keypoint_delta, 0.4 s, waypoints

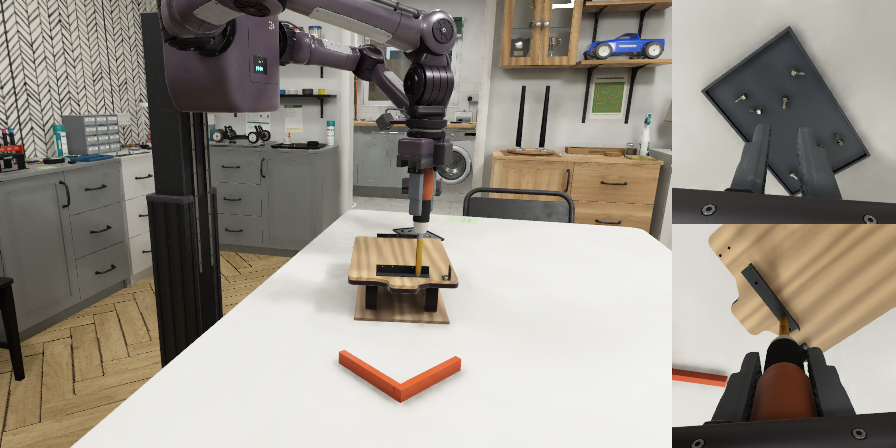R 152 180 836, -1 100 0, 60 1 80, 34. L 254 337 1401, 0 100 0, -94 0 34, 20. Base. Camera 395, 0 25 97, 100 -1 0

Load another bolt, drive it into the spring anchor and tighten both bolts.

R499493500521501528483500471 L500500501500500498500500498 B500500500
